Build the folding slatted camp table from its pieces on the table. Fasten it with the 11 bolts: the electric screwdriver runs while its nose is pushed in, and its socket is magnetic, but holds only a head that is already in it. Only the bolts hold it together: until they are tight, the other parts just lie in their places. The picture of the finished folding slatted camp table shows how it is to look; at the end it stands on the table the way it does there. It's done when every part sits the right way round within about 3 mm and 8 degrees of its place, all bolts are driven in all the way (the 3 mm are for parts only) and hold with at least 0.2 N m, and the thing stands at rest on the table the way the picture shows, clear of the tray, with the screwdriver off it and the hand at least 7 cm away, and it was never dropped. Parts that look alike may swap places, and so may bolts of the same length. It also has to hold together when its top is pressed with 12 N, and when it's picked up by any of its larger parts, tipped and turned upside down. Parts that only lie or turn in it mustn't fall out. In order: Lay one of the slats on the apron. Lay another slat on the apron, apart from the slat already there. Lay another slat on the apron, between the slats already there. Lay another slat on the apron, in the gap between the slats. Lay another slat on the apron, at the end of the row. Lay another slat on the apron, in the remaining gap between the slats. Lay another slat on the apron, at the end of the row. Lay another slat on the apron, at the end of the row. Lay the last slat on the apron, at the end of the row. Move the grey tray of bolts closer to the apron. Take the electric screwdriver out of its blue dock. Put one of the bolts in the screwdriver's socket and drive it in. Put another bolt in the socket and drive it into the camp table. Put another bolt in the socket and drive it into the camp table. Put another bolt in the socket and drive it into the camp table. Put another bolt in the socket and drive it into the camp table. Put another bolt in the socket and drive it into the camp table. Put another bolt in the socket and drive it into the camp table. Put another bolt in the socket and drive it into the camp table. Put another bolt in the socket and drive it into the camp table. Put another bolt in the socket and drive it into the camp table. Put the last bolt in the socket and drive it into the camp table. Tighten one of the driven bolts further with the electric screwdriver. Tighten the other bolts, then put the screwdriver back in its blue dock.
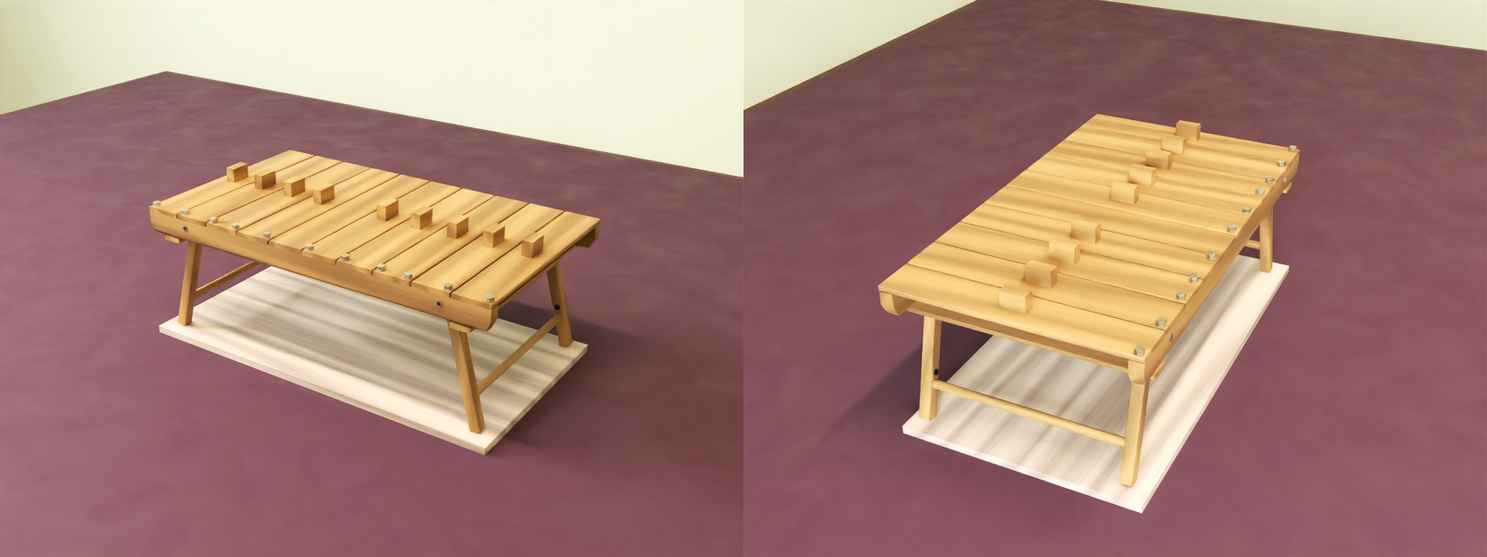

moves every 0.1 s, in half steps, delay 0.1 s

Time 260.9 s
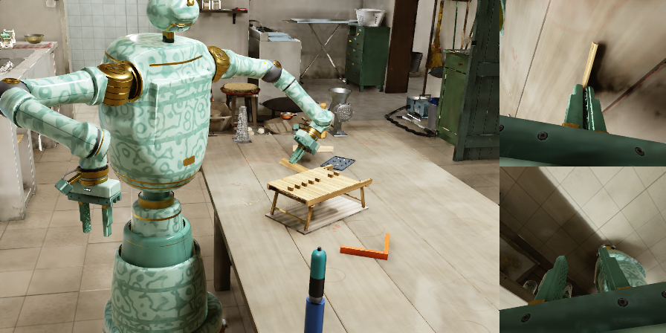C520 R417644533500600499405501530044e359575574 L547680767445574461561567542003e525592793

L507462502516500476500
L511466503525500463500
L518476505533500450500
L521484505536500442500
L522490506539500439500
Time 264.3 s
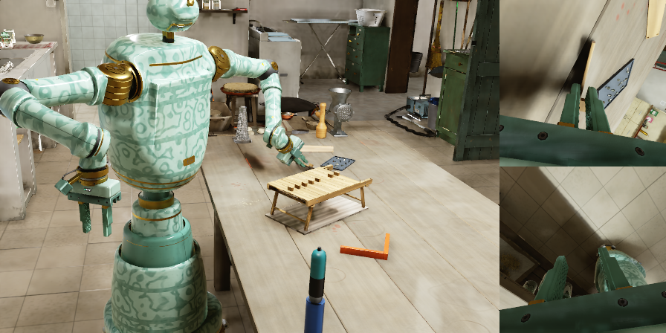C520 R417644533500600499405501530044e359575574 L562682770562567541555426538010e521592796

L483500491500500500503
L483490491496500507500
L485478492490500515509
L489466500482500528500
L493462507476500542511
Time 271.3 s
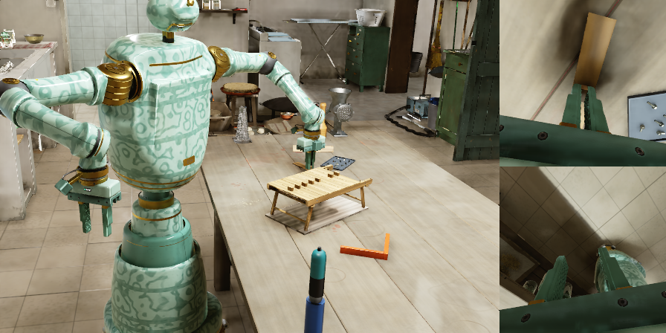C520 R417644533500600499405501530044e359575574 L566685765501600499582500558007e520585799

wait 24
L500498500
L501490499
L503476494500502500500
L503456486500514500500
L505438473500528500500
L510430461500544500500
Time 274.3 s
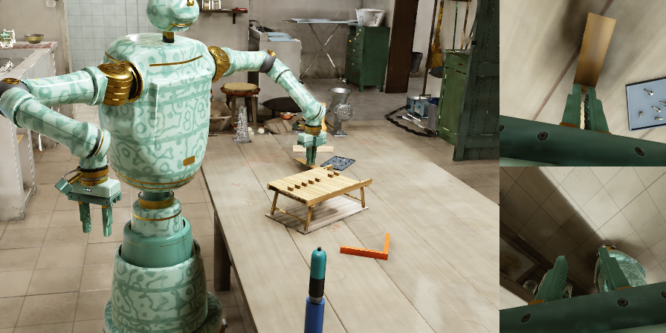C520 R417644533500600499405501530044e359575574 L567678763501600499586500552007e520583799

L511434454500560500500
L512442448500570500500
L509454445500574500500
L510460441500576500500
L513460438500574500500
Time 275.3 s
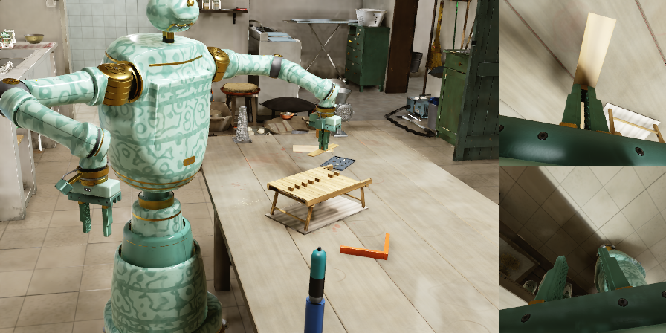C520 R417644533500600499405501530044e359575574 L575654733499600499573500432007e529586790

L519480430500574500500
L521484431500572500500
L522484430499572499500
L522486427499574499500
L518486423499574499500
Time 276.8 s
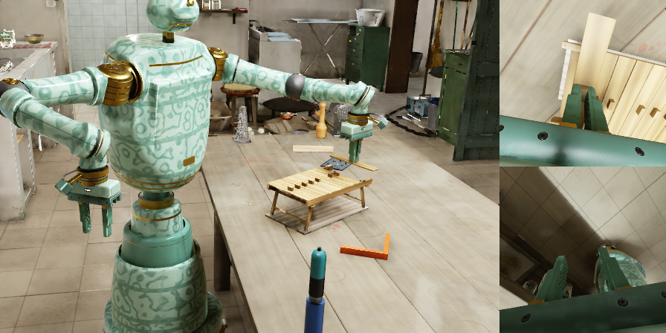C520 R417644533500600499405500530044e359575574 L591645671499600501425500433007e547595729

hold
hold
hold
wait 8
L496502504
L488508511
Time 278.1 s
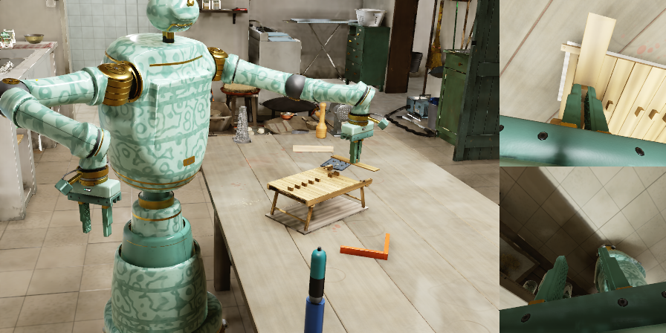C520 R417644533500600499405501530044e359575574 L592645671499600501425500433007e546594727

L479520522
L469534532
L469540532500500500500
L475540526
L484532518
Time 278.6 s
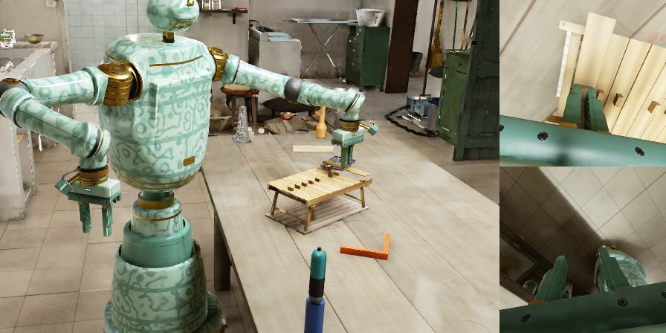C520 R417644533500600499405501530044e359575574 L585654678500600501425500433007e546601739

L491520508
L498510504
hold
hold
hold
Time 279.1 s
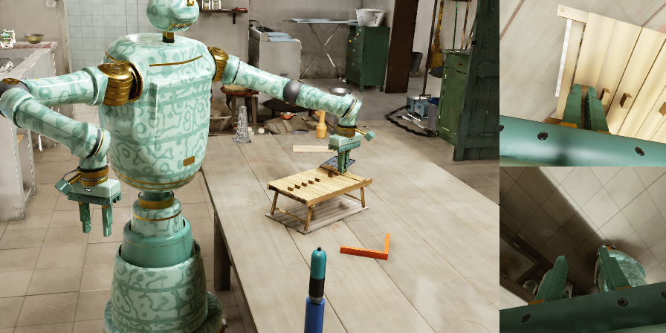C520 R417644533500600499405501530044e359575574 L584657679499600501425500433007e545602740

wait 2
L500500500
L501502501
L500504500
L500504500
L500504500
hold
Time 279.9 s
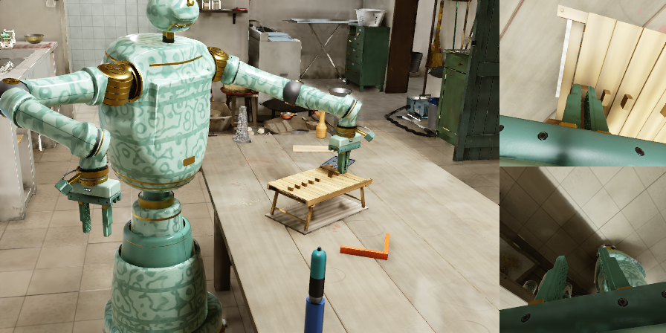C520 R417644533500600499405501530044e359575574 L584657679499600501425500434007e545602740

L499502501499500499500
hold
hold
L499500499500500500517
hold
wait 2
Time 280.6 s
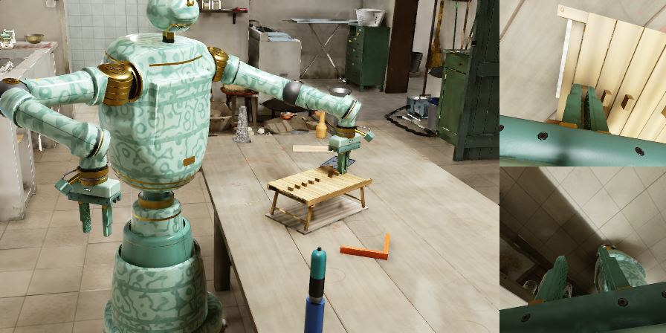C520 R417644533500600499405501530044e359575574 L584658679500600501425500434007e545603740

hold
hold
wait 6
L500498500
L501492499
L504480493500500500505
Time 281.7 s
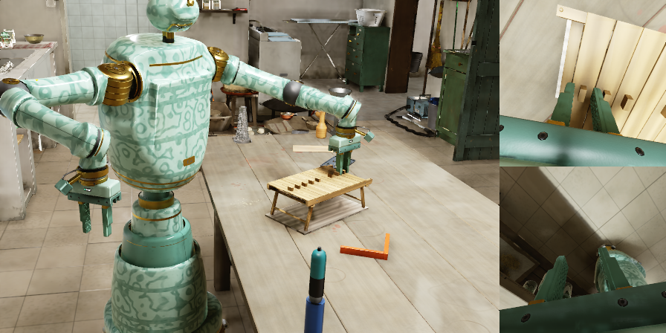C520 R417644533500600499405501530044e359575574 L584658679500600501425500434024e545603740

L512466483
L519456477500500500509
L525454471
L526460473500500500506
L522474477
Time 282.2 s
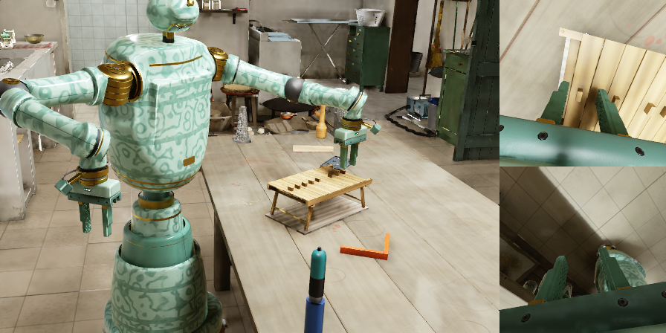C520 R417644533500600499405501530044e359575574 L588649674499600501425500434038e546598733

L512486483
L506494492
hold
hold
hold
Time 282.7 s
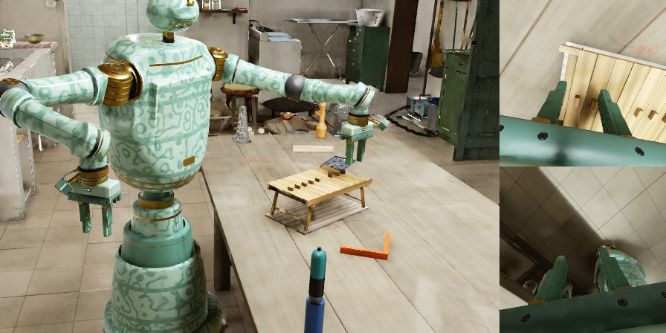C520 R417644533500600499405501530044e359575574 L592645670499600501425500434044e546595727

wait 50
L498498507
L498498521
L493500545500496500500
L488498575500492500500
L484498597500482500500
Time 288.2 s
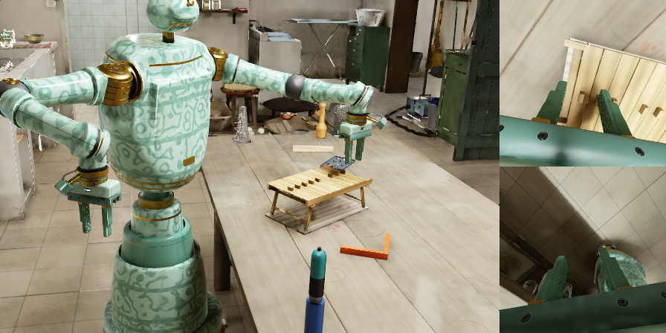C520 R417644533500600499405501530044e359575574 L591645675500600501426500433044e547596733

L482500610500466500500
L482502610501452501500
L484502608500442503500
L485504607500436503500
L486508611501432501500
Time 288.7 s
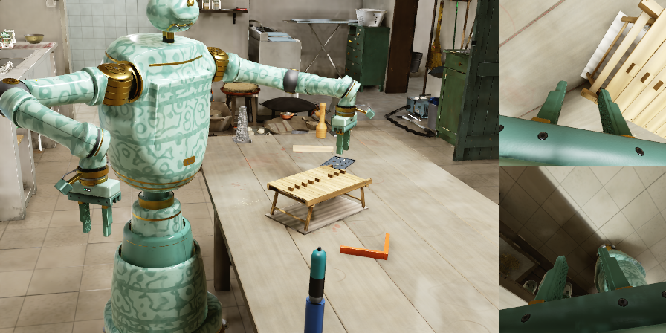C520 R417644533500600499405501530044e359575574 L586645702500600500453500412044e544595762

L485510610501428501500
L487508603500426500500
L487506600499424501500
L487504597500426503500
L488502596501426501500
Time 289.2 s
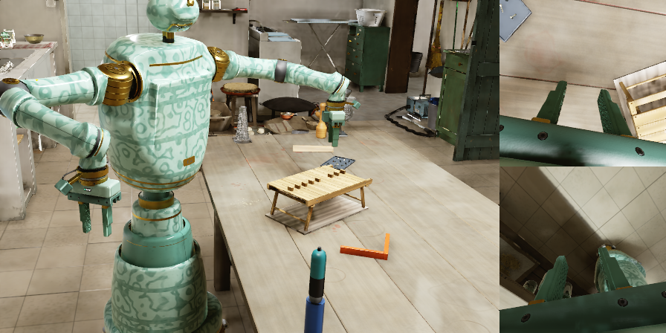C520 R417644533500600499405501530044e359575574 L582648731500600500518500402044e533589785

L488500593501426501500
L486502590500428500500
L486506590500428500500
L489506590501426501500
L489506587501426501500
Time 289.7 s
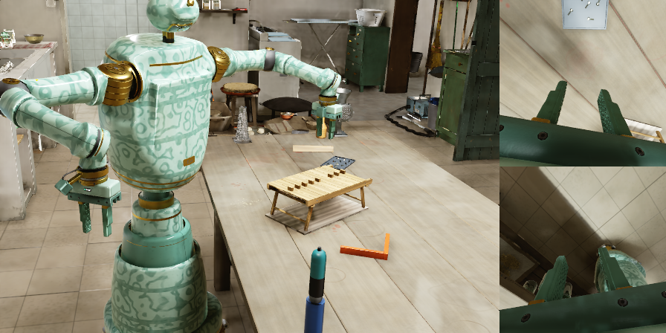C520 R417644533500600499405501530044e359575574 L577649755500600499577500436044e521580799

L486508584500426500500
L485508580500426500500
L486508582500426500500
L487510583500426500500
L487512580500426500500e473486515
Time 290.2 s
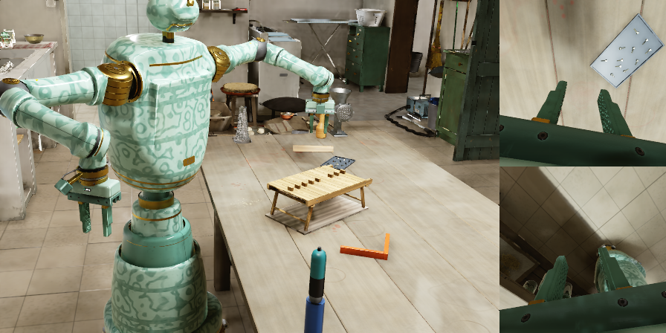C520 R417644533500600499405501530044e359575574 L573651780500600499600500508044e509571806

L488512577500426500500
L489512573500426500500
L488514572501428501500
L488516577501426501500
L489518579500426500500
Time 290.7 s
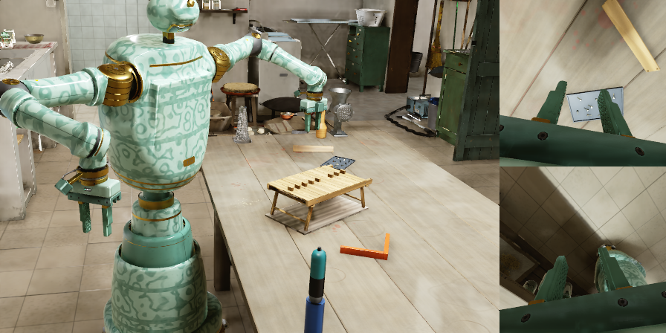C520 R417644533500600499405501530044e359575574 L570654798501600499576500565044e506568808

L490520578500426500500
L493524569500426500500
L494530558501434499500
L493536554501444499500
L494534544500458500500
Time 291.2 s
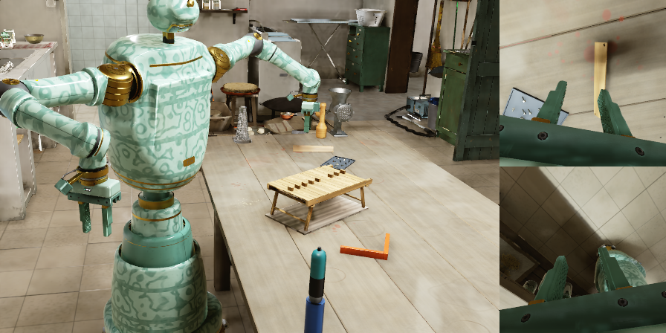C520 R417644533500600499405501530044e359575574 L567661817501600499518500598044e506568808

L495528530500476500500
L495518515501490499500
hold
hold
hold
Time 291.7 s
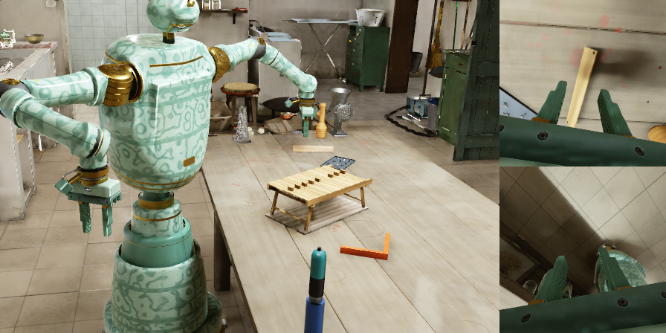C520 R417644533500600499405501530044e359575574 L566667824502600500496500600044e508572807

hold
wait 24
L501506501500500500497
L503518500
L507536499500502500494
L514556498
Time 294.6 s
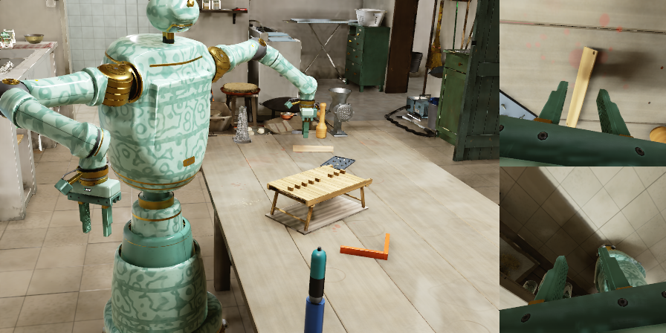C520 R417644533500600499405501530044e359575574 L566670824502600500497500600035e509573806

L516564499
L513564499
L507550502
L504532502
L501514501
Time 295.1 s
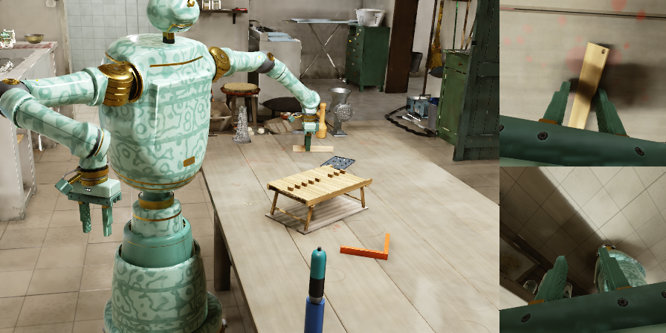C520 R417644533500600499405501530044e359575574 L570685824501600500498500600035e517584801

hold
hold
L500500500
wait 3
L500500500501500501474
hold
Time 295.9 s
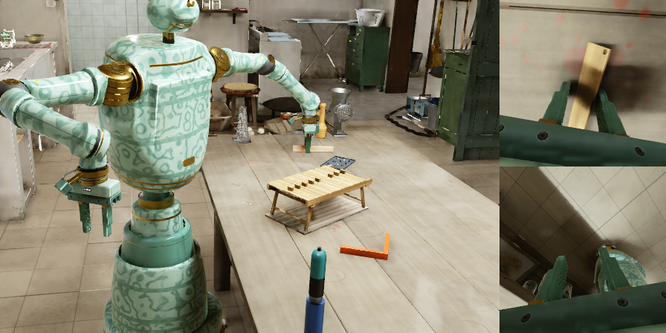C520 R417644533500600499405501530044e359575574 L570686824502600500498500600035e518586800

hold
hold
L499498501
L499492501
L499484501
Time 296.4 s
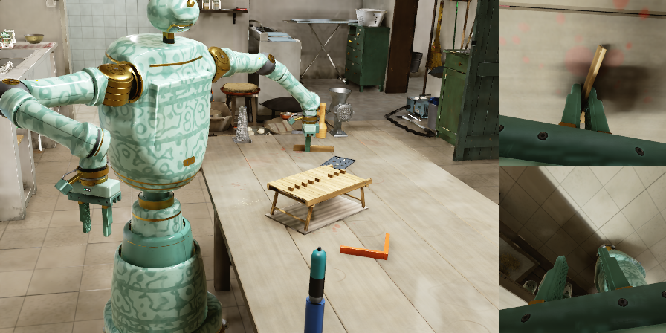C520 R417644533500600499405501530044e359575574 L570686824501600501498499600008e518586800

L499478501
L499478501
L499484501
hold
hold
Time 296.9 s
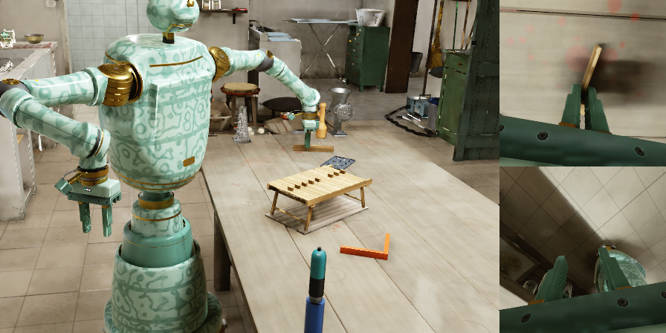C520 R417644533500600499405501530044e359575574 L569682824501600501498499600008e516583802

L500500500499500499493
hold
L500500500500500500500
hold
hold
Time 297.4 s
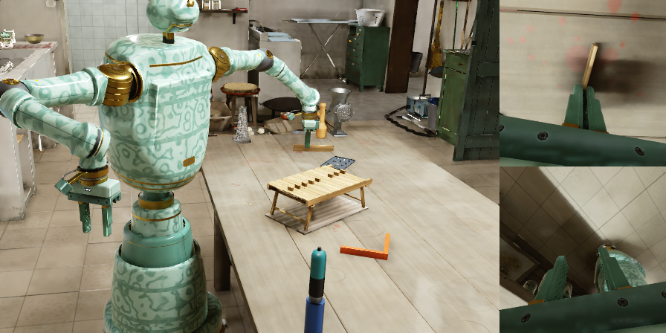C520 R417644533500600499405501530044e359575574 L569682824501600500498500600003e516583802

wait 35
L500494500
L500488500
L496476501506500500500
L490462501514500500500
L479456501530500502500
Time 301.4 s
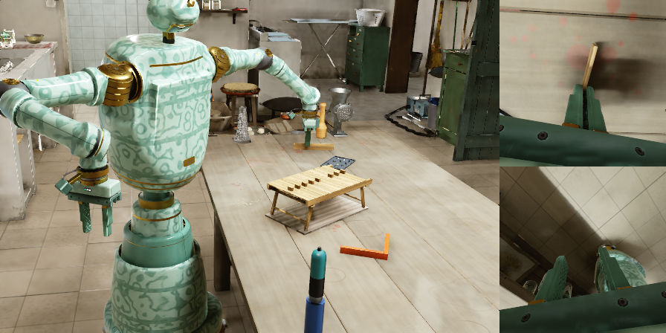C520 R417644533500600499405501530044e359575574 L569679824501600502498498600003e515580803

L469458496544500503500e468456519
L465472495558500500500
L462492495565500499500
L463514493566500501500
L468528492561500501500
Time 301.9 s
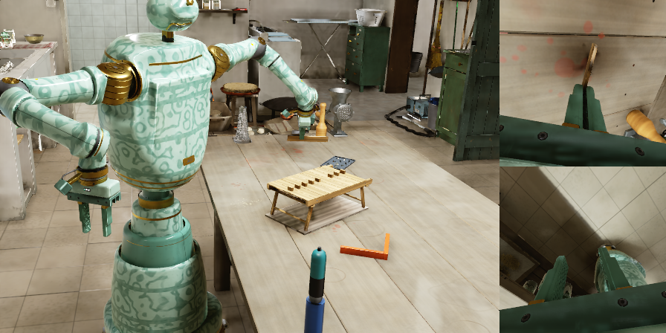C520 R417644533500600499405501530044e359574574 L561671823500590543498457590003e510572806

L475536494547500500500
L480540494533500500500
L487536495518500499500
L493526498
L496516501503500500500
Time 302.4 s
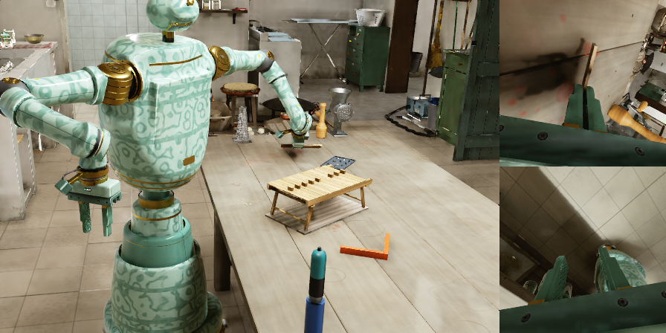C520 R417644533500600499405501530044e359574574 L556680822500568574498427568003e517584801

L499508501
L499504501
hold
hold
hold
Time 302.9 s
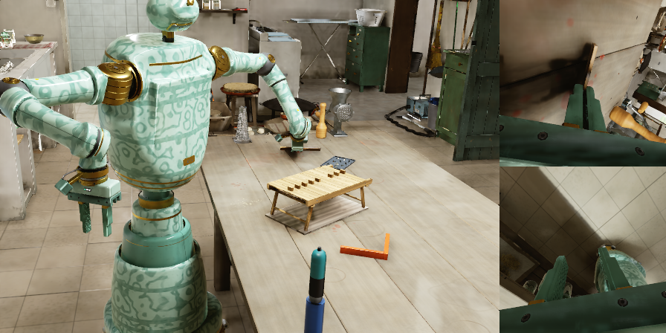C520 R417644533500600499405501530044e359574574 L555682822500567574498426567003e518586800

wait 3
L500498500500500500514
L500498500500500500504
L500500500500500500495
L500500500
hold
L500498494
